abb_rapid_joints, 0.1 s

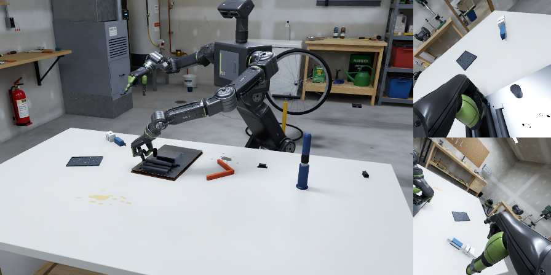R joints 44 62 -37 122 45 -61 37, 520 -240 1018, 33 9 -94, 91 24 34, 72, tips 15 -12 123, 15 106 123, 6 43 75, -10 40 66, -21 39 59. L joints 69 16 -82 41 96 -46 -34, 642 98 796, -6 0 -100, -65 76 4, 0, tips 21 -44 81, 17 -47 124, 6 -43 75, -10 -40 66, -22 -39 60. Torso joints 424. Base. Camera 1229 1495 1476, -52 -78 -36, -83 55 0
T_ROB_R: MoveAbsJ [43.7,61.6,-37.2,122.0,45.4,-60.9,37.0], vmax, fine, tool0;
T_ROB_R: g_MoveTo 71.9;
T_ROB_R: Set_thumb [15.1,-12.4,122.8];
T_ROB_R: Set_index [15.0,105.7,123.4];
T_ROB_R: Set_middle [5.9,43.3,74.6];
T_ROB_R: Set_ring [-9.8,40.0,65.8];
T_ROB_R: Set_little [-21.3,39.3,59.4];
T_ROB_L: MoveAbsJ [68.6,16.5,-81.6,41.3,95.7,-46.4,-33.8], vmax, fine, tool0;
T_ROB_L: g_MoveTo 0.0;
T_ROB_L: Set_thumb [21.1,-44.5,80.8];
T_ROB_L: Set_index [17.2,-47.5,124.4];
T_ROB_L: Set_middle [6.5,-43.1,74.7];
T_ROB_L: Set_ring [-10.0,-40.3,66.3];
T_ROB_L: Set_little [-22.4,-38.9,59.7];
Set_torso [423.5];
Set_base [0.0,0.0,0.0];

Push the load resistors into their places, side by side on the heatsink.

T_ROB_R: g_MoveTo 72.3;
T_ROB_R: Set_thumb [14.8,-12.5,123.2];
T_ROB_R: Set_index [15.0,106.2,123.5];
T_ROB_R: Set_middle [5.9,43.2,74.5];
T_ROB_R: Set_ring [-9.9,40.3,65.8];
T_ROB_R: Set_little [-21.2,39.1,58.9];
T_ROB_L: MoveAbsJ [68.4,17.3,-81.7,42.5,95.5,-46.3,-33.3], vmax, fine, tool0;
T_ROB_L: Set_thumb [21.0,-44.6,80.7];
T_ROB_L: Set_index [17.3,-47.6,124.6];
T_ROB_L: Set_middle [6.3,-43.4,75.4];
T_ROB_L: Set_ring [-10.0,-40.4,65.9];
T_ROB_L: Set_little [-21.6,-38.7,59.8];
